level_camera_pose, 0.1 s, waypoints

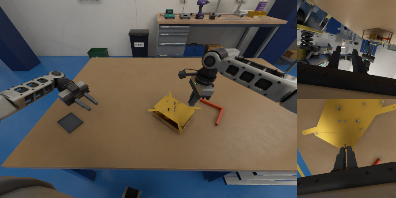R 199 373 351, -9 100 0, -3 0 100, 6. L -249 362 325, 82 32 -47, 50 0 87, 28. Base. Head 14 45. Camera 502, 0 71 71, 100 0 0
R550593338491600500497500600006 L438591331582532453550500587028 B500500500 E500500

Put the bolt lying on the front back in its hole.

R550593338491600501495498600000 L438591331582532453549500587028 E497500
